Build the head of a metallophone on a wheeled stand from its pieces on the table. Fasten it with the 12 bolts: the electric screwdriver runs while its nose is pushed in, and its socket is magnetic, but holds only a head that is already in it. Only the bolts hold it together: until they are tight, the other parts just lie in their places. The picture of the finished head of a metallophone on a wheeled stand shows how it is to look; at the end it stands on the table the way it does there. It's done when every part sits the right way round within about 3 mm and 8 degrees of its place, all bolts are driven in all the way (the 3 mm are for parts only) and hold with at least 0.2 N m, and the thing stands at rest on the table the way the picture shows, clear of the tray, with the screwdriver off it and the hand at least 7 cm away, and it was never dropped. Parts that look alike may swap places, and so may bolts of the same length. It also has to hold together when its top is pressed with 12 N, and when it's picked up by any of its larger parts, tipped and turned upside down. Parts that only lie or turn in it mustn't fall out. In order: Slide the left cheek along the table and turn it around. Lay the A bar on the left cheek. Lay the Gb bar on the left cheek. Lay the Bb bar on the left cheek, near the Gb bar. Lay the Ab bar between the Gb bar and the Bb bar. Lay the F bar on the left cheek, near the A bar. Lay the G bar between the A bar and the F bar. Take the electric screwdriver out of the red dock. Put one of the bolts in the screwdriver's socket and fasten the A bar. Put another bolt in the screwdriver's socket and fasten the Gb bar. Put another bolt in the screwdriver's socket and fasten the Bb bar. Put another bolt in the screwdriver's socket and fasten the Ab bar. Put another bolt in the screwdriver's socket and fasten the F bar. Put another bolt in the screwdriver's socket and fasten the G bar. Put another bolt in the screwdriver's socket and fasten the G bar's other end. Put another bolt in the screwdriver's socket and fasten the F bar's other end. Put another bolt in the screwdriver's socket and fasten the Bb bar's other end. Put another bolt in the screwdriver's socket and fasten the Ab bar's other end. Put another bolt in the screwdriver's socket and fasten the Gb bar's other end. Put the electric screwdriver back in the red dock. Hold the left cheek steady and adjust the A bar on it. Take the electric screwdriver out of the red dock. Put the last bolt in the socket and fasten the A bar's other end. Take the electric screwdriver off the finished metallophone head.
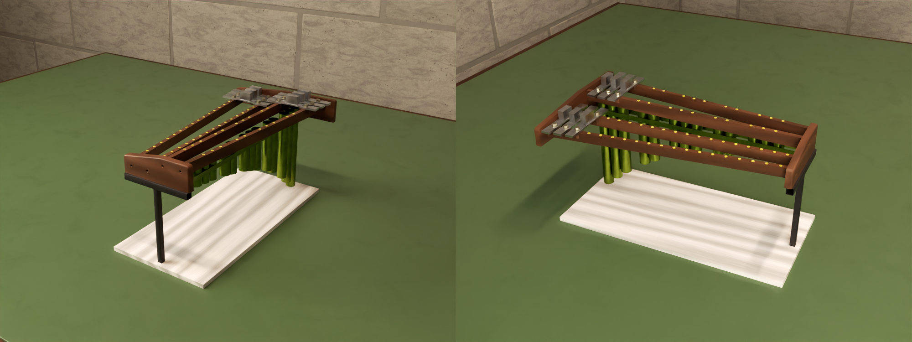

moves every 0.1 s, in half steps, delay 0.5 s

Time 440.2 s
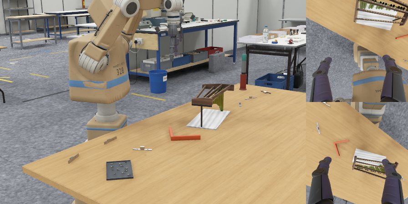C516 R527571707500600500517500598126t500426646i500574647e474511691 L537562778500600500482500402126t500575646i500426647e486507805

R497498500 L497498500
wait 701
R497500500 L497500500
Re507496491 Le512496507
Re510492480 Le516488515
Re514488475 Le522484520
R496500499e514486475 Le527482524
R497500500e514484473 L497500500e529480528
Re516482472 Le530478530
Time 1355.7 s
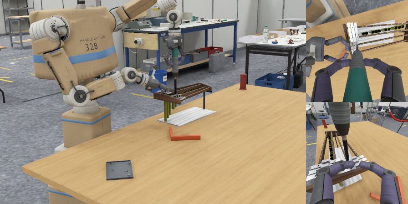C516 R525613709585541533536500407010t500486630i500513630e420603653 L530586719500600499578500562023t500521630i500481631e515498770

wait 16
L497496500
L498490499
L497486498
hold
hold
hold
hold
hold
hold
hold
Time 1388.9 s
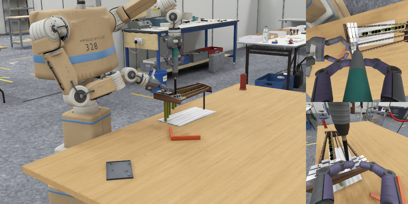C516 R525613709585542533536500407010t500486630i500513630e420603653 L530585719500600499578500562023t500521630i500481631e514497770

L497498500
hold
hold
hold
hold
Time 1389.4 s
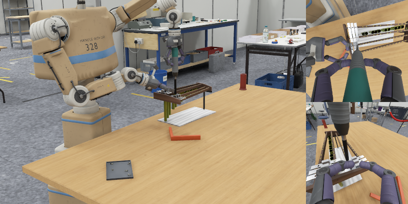C516 R525613709585541533536500407010t500486630i500513630e420603653 L529586719500600499578500562023t500521630i500481631e514497770

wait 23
L496496499
L496492499
hold
L497492498
L497496498
L497500498
L497502500
hold
hold
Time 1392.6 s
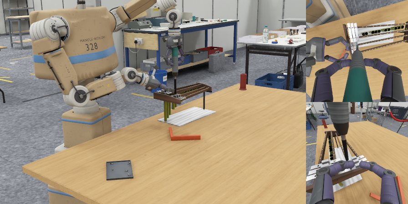C516 R525613709585542533536500407010t500486630i500513630e420603653 L529585719500600499578500562023t500521630i500481631e514497770

hold
hold
hold
hold
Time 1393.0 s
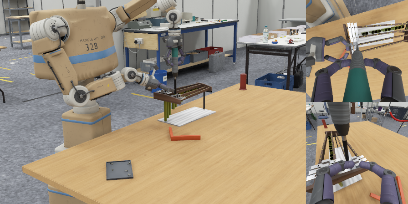C516 R525613709585541533536500407010t500486630i500513630e420603653 L529586719500600499578500562023t500521630i500481631e514498770

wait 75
Lt500487492
hold
L500492497
L505478491
L507470488
L502478491
hold
hold
hold
hold
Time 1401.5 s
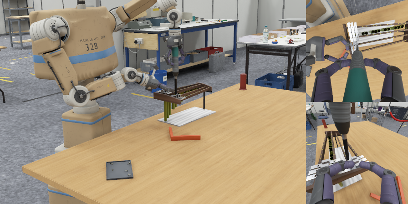C516 R525613709585542533536500407010t500486630i500513630e420603653 L530583718500600499578500562023t500521630i500481631e514496769

hold
hold
hold
hold
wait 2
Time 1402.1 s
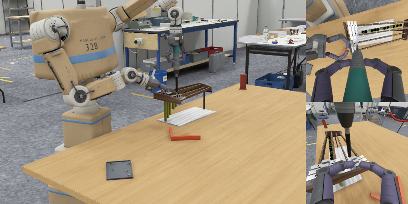C516 R525613709585542533536500407010t500486630i500513630e420603653 L531582717500600499578500562023t500521630i500481631e513496768

hold
hold
hold
hold
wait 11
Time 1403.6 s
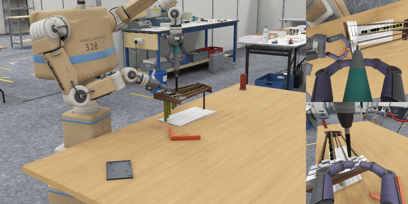C516 R525613709585542533536500407010t500486630i500513630e420603653 L531582717500600499578500562023t500521630i500481631e513496768

hold
hold
hold
hold
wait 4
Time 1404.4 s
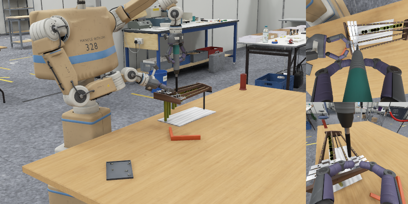C516 R525613709585542533536500407010t500486630i500513630e420603653 L531582717500600499578500562023t500521630i500481631e513496768

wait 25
L497486500
L496470499
L496466499
hold
L498492499
L498496499
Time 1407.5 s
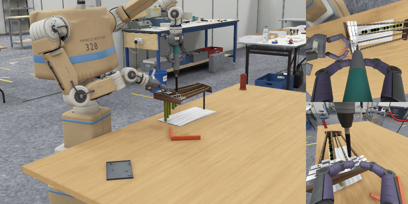C516 R525613709585542533536500407010t500486630i500513630e420603653 L531581718500600499578500562023t500521630i500481631e513496769

hold
hold
hold
hold
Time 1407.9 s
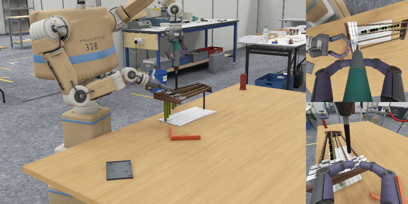C516 R525613709585541533536500407010t500486630i500513630e420603653 L531578717500600499578500562023t500521630i500481631e512494769

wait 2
L494494498
L482490494
L469488491503500500500
L473508492
L486532495e508514486
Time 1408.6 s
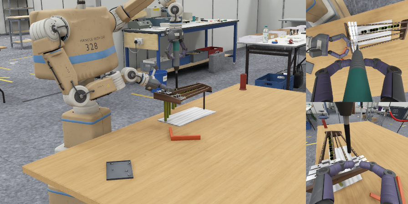C516 R525613709585542533536500407010t500486630i500513630e420603653 L531578717500600499578500562023t500521630i500481631e512494769

L496536499
L497524500
L496510502
L497500500
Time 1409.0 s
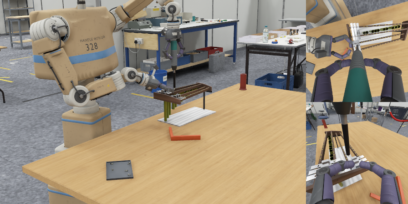C516 R525613709585541533536499407010t500486630i500513630e420603653 L527578716501600500578499562023t500521630i500481631e511493767

hold
hold
hold
hold
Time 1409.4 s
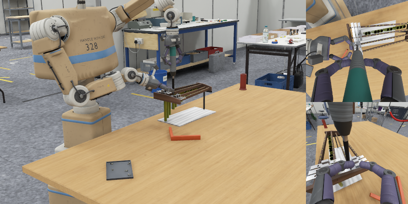C516 R525613709585542533536500407010t500486630i500513630e420602653 L527584716500600500578500562023t500521630i500481631e513496767

hold
hold
hold
hold
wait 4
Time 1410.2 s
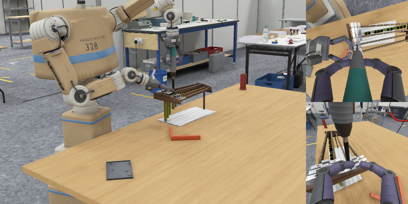C516 R525613709585542533536500407010t500486630i500513630e420602653 L527584716500600500578500562023t500521630i500481631e513496767

hold
hold
hold
hold
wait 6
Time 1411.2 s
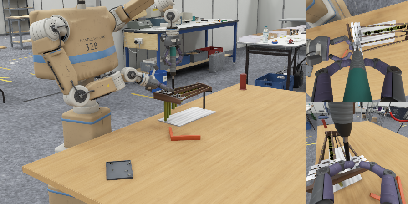C516 R525613709585542533536500407010t500486630i500513630e420602653 L527584716500600500578500562023t500521630i500481631e513496767

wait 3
L497500498
L497504498
L497504498
L497502498
hold
hold
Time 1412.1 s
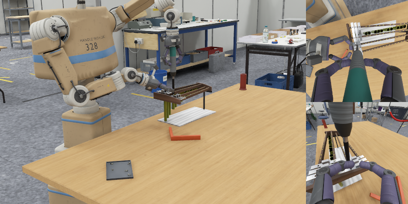C516 R525613709585542533536500407010t500486630i500513630e420602653 L527584716500600500578500562023t500521630i500481631e513496767

hold
hold
hold
hold
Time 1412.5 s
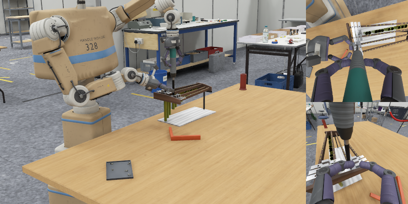C516 R525613709585542533536500407010t500486630i500513630e420602653 L527586716500600500578500562023t500521630i500481631e514497766

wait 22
L497496500
L497498500
L497500500
L497500500
hold
hold
hold
hold
hold
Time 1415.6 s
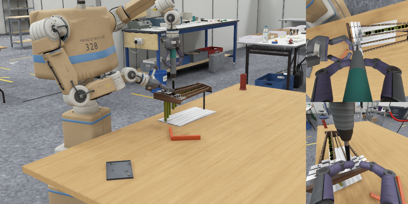C516 R525613709585542533536500407010t500486630i500513630e420602653 L527587716500600500578500562023t500521630i500481631e514498766

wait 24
L497498498
hold
hold
L497496500
hold
hold
hold
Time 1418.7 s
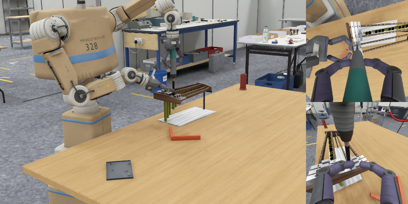C516 R525613709585541533536500407010t500486630i500513630e420602653 L527587716500600500578499562023t500521630i500481631e514498766

hold
hold
hold
hold
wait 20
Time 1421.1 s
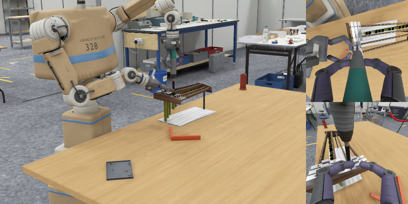C516 R525613709585542533536500407010t500486630i500513630e420602653 L527587716500600500578500562023t500521630i500481631e514498766

L496498499
L496500499
hold
hold
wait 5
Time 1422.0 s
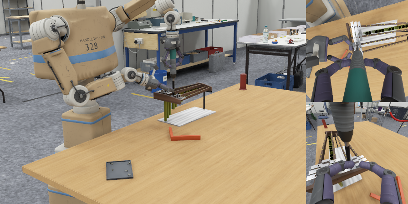C516 R525613709585541533536500407010t500486630i500513630e420602653 L527587716501600500578499562023t500521630i500481631e514498766

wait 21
L497502500
L497508500
L497512500
L497512500
L497510500
L497512500
L497514500t500486493
L497516500
L499516502
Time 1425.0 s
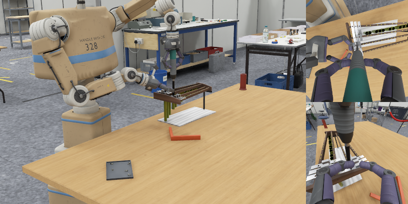C516 R525613709585541533536500407010t500486630i500513630e420602653 L527588716501600500578499562024t500522630i500481630e515499766

hold
L498516503
L496518502
hold
